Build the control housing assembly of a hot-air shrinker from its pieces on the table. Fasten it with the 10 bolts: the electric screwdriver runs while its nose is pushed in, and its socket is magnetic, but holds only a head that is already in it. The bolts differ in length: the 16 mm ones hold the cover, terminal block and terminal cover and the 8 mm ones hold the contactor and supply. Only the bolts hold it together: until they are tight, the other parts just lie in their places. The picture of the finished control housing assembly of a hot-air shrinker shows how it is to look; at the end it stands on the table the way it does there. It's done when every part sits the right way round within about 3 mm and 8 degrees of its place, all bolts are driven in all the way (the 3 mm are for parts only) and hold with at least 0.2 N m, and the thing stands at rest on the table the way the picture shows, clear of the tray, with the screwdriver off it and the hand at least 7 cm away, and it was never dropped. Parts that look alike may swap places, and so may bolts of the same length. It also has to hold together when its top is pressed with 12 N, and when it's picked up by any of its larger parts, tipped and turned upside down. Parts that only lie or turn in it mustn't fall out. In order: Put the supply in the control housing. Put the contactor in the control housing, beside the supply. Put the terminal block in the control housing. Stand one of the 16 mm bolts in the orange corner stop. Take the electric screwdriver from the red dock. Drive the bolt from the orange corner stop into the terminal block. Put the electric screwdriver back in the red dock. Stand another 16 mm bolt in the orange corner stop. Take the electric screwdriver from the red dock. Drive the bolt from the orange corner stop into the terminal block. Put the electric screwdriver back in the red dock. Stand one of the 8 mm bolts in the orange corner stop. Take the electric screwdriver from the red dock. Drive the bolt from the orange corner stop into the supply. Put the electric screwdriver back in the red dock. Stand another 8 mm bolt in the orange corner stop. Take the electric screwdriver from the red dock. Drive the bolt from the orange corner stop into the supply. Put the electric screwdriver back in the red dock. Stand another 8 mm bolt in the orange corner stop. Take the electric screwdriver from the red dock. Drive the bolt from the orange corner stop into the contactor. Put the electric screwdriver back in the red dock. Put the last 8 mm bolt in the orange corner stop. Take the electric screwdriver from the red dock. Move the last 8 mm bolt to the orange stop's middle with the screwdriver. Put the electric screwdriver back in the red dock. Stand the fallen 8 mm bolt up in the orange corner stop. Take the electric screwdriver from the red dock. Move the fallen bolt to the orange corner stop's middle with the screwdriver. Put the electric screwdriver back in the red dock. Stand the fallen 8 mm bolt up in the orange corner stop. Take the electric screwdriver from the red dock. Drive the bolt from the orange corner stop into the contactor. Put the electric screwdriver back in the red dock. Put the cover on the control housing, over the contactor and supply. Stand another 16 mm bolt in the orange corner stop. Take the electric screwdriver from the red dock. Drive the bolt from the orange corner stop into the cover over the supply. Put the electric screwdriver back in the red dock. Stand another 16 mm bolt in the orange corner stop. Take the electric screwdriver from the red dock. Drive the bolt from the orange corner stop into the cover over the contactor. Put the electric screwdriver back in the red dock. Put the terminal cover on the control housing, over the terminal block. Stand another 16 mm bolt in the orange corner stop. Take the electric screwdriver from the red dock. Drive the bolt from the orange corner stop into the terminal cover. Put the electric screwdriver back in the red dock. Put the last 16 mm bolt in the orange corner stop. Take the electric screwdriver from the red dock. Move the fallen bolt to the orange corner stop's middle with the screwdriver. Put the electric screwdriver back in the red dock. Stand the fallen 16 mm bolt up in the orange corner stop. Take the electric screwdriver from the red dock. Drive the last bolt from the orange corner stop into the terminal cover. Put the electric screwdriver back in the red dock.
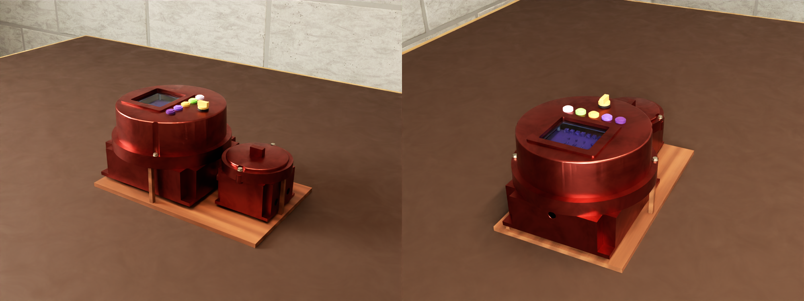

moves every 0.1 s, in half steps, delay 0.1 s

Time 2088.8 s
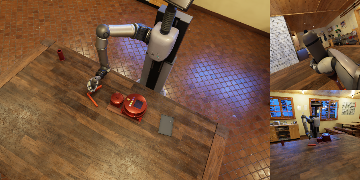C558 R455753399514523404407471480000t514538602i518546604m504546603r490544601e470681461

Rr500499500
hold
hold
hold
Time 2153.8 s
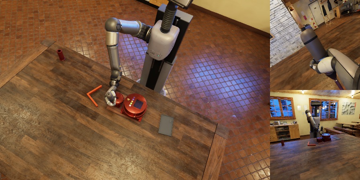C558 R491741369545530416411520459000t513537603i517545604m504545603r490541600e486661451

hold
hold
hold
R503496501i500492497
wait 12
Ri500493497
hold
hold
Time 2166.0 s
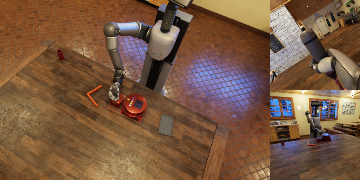C558 R496739377543514411410501456000t513539602i519545604m504544603r490546601e484667449

R503512501t505520489i496486493
Rt505518491i497484492r500498499
Rt506518490
hold
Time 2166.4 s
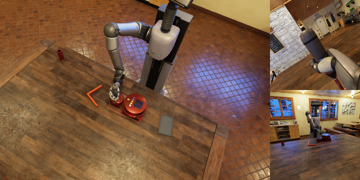C558 R497740378543514411410500456000t512542600i518545604m503543602r490544601e484667448

Ri498483491
hold
hold
hold
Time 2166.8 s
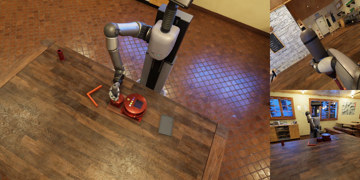C558 R497740378543515411410500456000t512542600i518545604m503543602r490543600e484667448

R501506502
hold
R501508502
hold
Rt507518491
Ri499482491
hold
Rt507519490
Re512502485
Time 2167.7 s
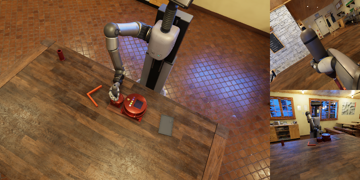C558 R496740378543515411410500457000t512541601i517545604m503543602r490543600e484668448

Rt508519489
hold
R503506501t508519490
R500502500t507518491i500481490
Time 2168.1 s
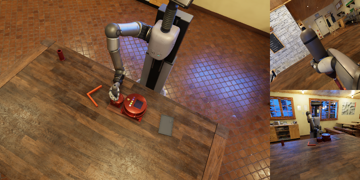C558 R496740378543515411410500457000t513542601i517546604m503543602r490543600e486667446

R502496499
R503494501t508518490
R503490501
R503486501
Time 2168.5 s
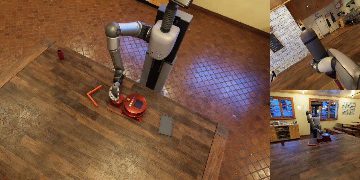C558 R496739377543515411410500457000t512541601i517545604m503543602r490543600e486666447

R502480499
R503472498
R503474498
hold
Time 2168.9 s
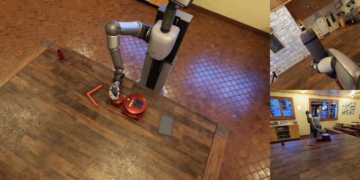C558 R496736377543514411410501456000t512542601i517545604m503543602r490543600e486664448

hold
R503496501
hold
hold
Rt509517491
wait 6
Ri499481489
hold
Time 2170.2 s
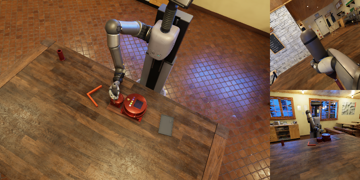C558 R496735377543514411410501456000t512542601i517545604m503543602r490543600e486662449

hold
Ri498482491
Ri498483491
hold
hold
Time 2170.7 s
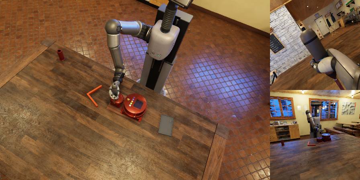C558 R496735377543514411410501456000t513542601i518545604m503543602r490543600e486662449

Rt509517491i499481490
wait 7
Rt510517492
hold
Rt510517491
hold
hold
hold
Ri498481489
hold
hold
hold
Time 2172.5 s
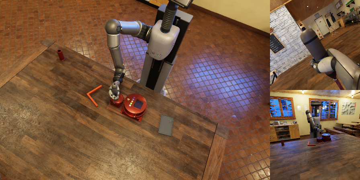C558 R496735377543514411410501456000t513541601i519544603m503542602r490543600e486662449

hold
Rr500499499
hold
hold
hold
Rr500501500
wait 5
Ri498481489
hold
hold
hold
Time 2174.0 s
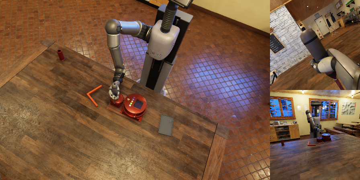C558 R496735377543514411410501456000t513541601i518545603m503542602r490544600e486662449

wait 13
R497496507501502502500t509514494i499483492m500499500r500501501
R486496516501504502500t508511495i499485493m500501500
R470494531501508502500t507509496i499487493
R453494546500510500500t507508496i499488494m500501500
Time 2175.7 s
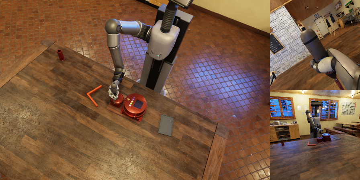C558 R495735378542515410409500458000t513540602i517545604m503543602r490545600e486662449

R437492562500514500500t506508497i499489495m500501501
R425492572500516500500t506507498r500501501
R417490579500518500500i501490496m500501501
R413490584501520502500i501491496
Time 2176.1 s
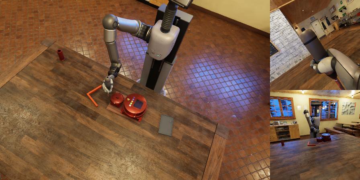C558 R482734389534514407406501466000t513539602i516546604m503544603r490545601e482660456

R413490584501520502500
R413492584501520502500t505507498m500501500
R414494582502520499500i499491497
R414494582502520499500
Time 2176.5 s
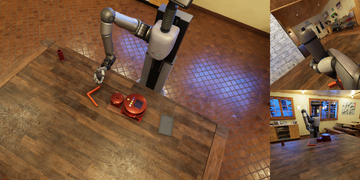C558 R466733405522514404403500478000t513538602i517545603m503545603r490546601e478658467

R414494582500522500500
R414492582500522500500
R414492582500520500500i500491496
R414490582501520502500
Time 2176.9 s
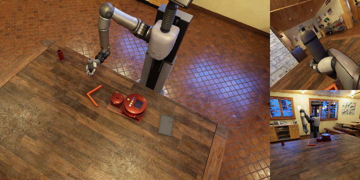C558 R450732420510514401400501490000t513538603i517546604m503545603r490546601e476656476

R414490582501520502500
R414492582503522501500i500492497
R414492582502522499500
R414490582500520500500
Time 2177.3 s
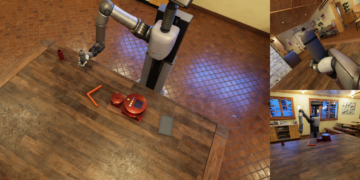C558 R434731435498514401400501503000t513538603i517545604m503545603r490546601e475656482

R414488582500520500500
R416488580501520502500
R416490580503522501500
R411490581503522501500
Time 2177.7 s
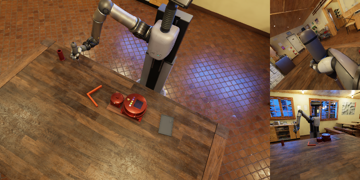C558 R418730450486514402401501515000t513538603i517546604m503545603r490546601e474657487

R410492582502522499500
R410492579500522500500
R410492579500522500500
R410492579501520502500
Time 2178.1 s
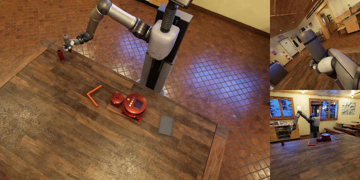C558 R401729465473514405404502527000t513538603i517546604m503545603r490546601e472660491

R410492579503520501500
R412492578502522499500
R416490573502522499500
R426490567500520500500
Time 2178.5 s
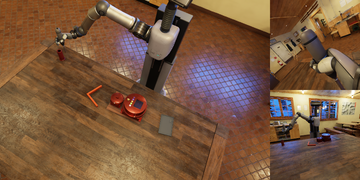C558 R385728480462514409408502539000t513538603i517546604m503545603r490546601e469666496

R440492556501516502500
R458494542501512502500
R475494525
R490494511502504499500
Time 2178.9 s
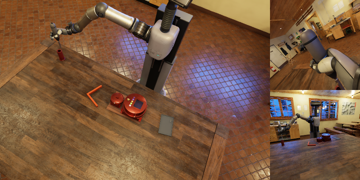C558 R374728490454514412412501547000t513538603i517546604m503545603r490546601e466672500

hold
hold
Rt505508497
hold
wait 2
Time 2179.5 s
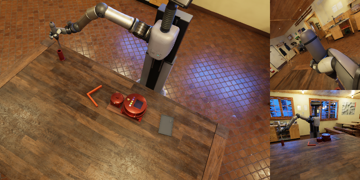C558 R373727491453514413412502548000t513539602i517546604m503545603r490545602e466673501

hold
hold
hold
hold
hold
hold
hold
Rr500499500
hold
Ri500492497
hold
hold
Rt505507498
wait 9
R502498496
R499504491
R496510482500500500500t504508497
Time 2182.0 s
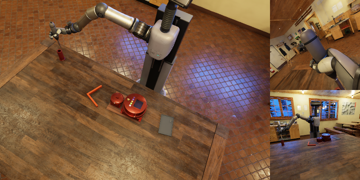C558 R373728491453514413412502548000t514538603i518546604m503545603r490545602e466673501

R491516475
R489518471499500498500
R492524479
R497528488
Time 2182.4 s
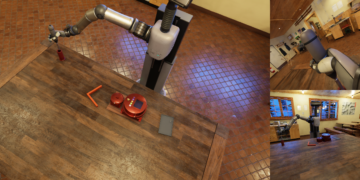C558 R371731486453514413412503548000t514538602i518546604m503545603r490545602e465676501

R502536496r500499499
R504542500
R504548500
R504548500r500501500
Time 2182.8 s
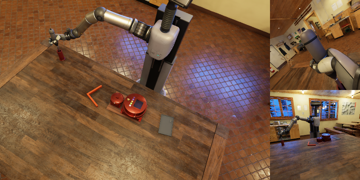C558 R371739485453514413412503548000t514539602i518546604m503545603r490544601e464681503

R504550500
R504548500
R504542500
R504532502
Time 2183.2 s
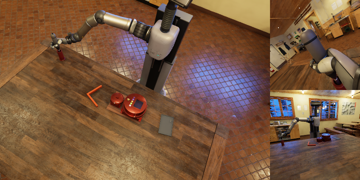C558 R371748485453514413412503548000t514539602i518546604m503545603r490545601e463690506

Rr500501501
R504504502
hold
Rr500499500
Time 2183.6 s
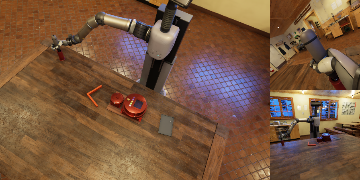C558 R371752486453514413412503548000t514539602i518546604m503545603r490546602e463694509

hold
R502496499
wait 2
R503498501
R500502500
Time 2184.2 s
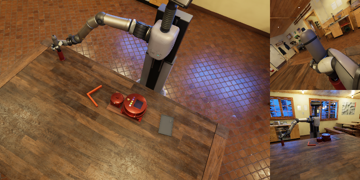C558 R371752486453514413412503548000t514539602i518546604m503545603r490546602e463694509

R500504500
R500506500
R501508502
R503508501
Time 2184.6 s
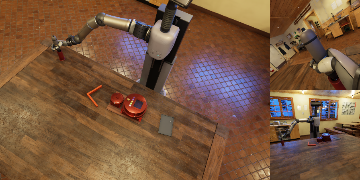C558 R370753486453514413412503548000t514539602i518546604m503545603r490546602e463696509

R503508501
R503508501
R503510501r500499500
R503510501
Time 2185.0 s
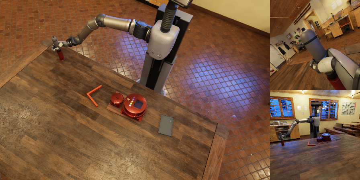C558 R370756486453514413412503548000t514538602i518546604m503545603r490545602e464699509

R502508499
R503496501
Rr500499500
hold
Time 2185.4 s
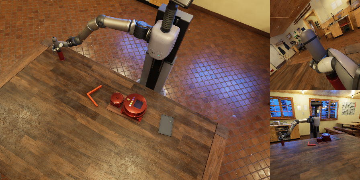C558 R370756486453514413412503548000t514538602i518546604m503545603r490545602e463700509

hold
Rt503507497
R502496499
hold
Rr500499500
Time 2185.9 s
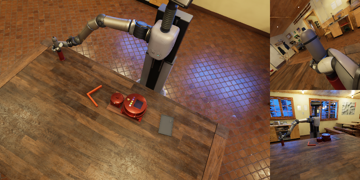C558 R370756486453514413412503548000t514538602i518546604m503545603r490544602e464699510

hold
R502498499499500503500t501504499i499496499
Rt501500500i500501500r500501500
Rt500498500i500501500m500502500r500502500
Rt500497500i500502500m500503500r500504500
